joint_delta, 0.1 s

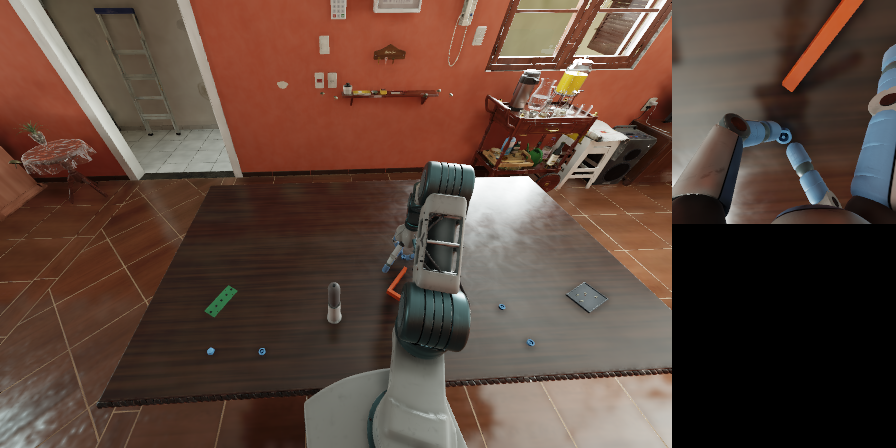R joints 26 -3 47 96 0 36 -55, 592 -238 24, 1 0 -100, 85 53 0, 17, tips 0 -18 157, 124 0 138, 0 18 157, -124 0 138. Torso joints 591. Base. Head -11 44. Camera 21 148 807, 70 -13 -70, -19 -98 0

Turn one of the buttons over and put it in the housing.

R500500500500500500500491t500505500i500500500m500495500r499500500
